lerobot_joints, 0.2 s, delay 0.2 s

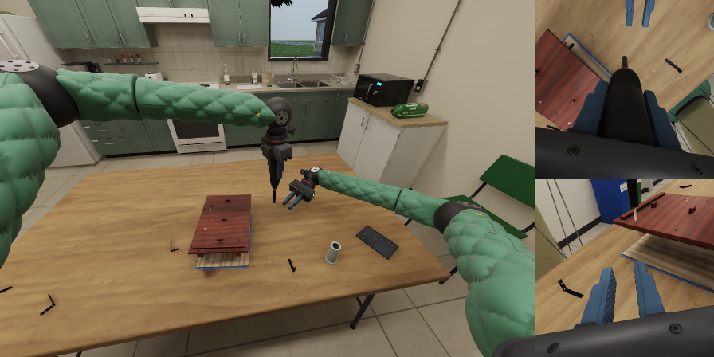R joints 58 48 -74 86 -34 86 -104, 711 -197 914, -56 79 -24, 80 59 8, 21. L joints 106 16 -102 102 -77 79 21, 688 -132 1107, 0 0 -100, -89 -45 0, 36. Torso joints 715. Base. Camera 154 -18 1489, 79 -13 -60, -16 -99 0
{"right_j1.pos": 58.4, "right_j2.pos": 48.5, "right_j3.pos": -74.4, "right_j4.pos": 86.3, "right_j5.pos": -33.8, "right_j6.pos": 86.2, "right_j7.pos": -104.4, "right_grip.pos": 19, "left_j1.pos": 106.4, "left_j2.pos": 16.0, "left_j3.pos": -102.3, "left_j4.pos": 102.4, "left_j5.pos": -76.7, "left_j6.pos": 79.4, "left_j7.pos": 20.6, "left_grip.pos": 33, "t1.pos": 715.4, "forward.pos": 0.0, "left.pos": 0.0, "turn_left.pos": 0.0}

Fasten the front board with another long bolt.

{"right_j1.pos": 60.9, "right_j2.pos": 57.2, "right_j3.pos": -74.8, "right_j4.pos": 90.9, "right_j5.pos": -47.6, "right_j6.pos": 87.0, "right_j7.pos": -117.0, "right_grip.pos": 19, "left_j1.pos": 110.1, "left_j2.pos": 21.9, "left_j3.pos": -104.2, "left_j4.pos": 102.7, "left_j5.pos": -73.7, "left_j6.pos": 80.0, "left_j7.pos": 40.1, "left_grip.pos": 0, "t1.pos": 714.0, "forward.pos": 0.0, "left.pos": 0.1, "turn_left.pos": 0.0}
